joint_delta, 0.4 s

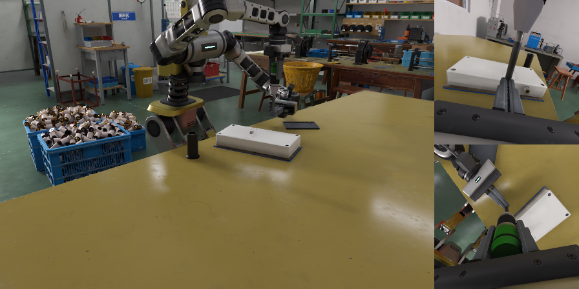R joints 123 11 -110 88 -56 80 9, 421 2 251, 0 0 -100, 87 -50 0, 36. L joints 31 37 -51 91 -46 51 -91, 420 10 93, 0 -100 -7, -100 0 0, 1. Torso joints 350. Base. Camera 976 -1280 490, -51 78 -36, 84 54 0

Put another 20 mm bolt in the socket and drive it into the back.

R503500500503497498503490 L500500500500500500500517 B500500500
